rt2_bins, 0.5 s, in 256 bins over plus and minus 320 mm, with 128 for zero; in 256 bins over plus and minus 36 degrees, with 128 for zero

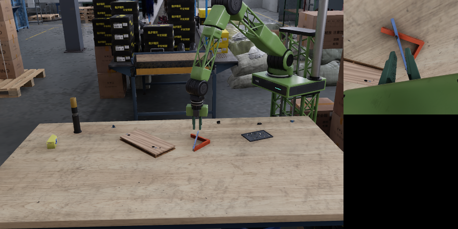R 820 233 72, 0 0 -100, -80 59 0, 22. Base. Camera 1671 1748 845, -39 -84 -37, -90 43 -3

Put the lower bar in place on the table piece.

0 128 128 118 128 128 128 201 128 128 128
